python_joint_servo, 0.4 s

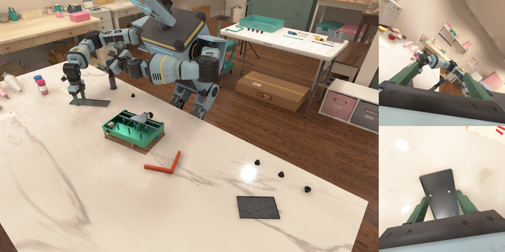R joints 112 55 -95 90 -95 77 -88, 547 -359 13, 1 0 -100, -84 -55 -1, 67. L joints 135 40 -101 106 19 27 -70, 499 -25 373, 0 -100 0, -87 0 50, 110. Torso joints 356. Base. Camera 1116 1015 827, -61 -52 -60, -65 76 1
right.servo_j([1.950, 0.968, -1.664, 1.571, -1.665, 1.346, -1.531])
right.gripper.move(0.067)
left.servo_j([2.362, 0.705, -1.762, 1.845, 0.332, 0.464, -1.217])
left.gripper.move(0.110)
torso.move(0.356)
base.move(0.000, 0.000, 0.000)

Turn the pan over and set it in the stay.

right.servo_j([1.971, 0.991, -1.632, 1.583, -1.616, 1.374, -1.541])
right.gripper.move(0.050)
left.servo_j([2.337, 0.670, -1.732, 1.821, 0.298, 0.446, -1.278])
left.gripper.move(0.091)
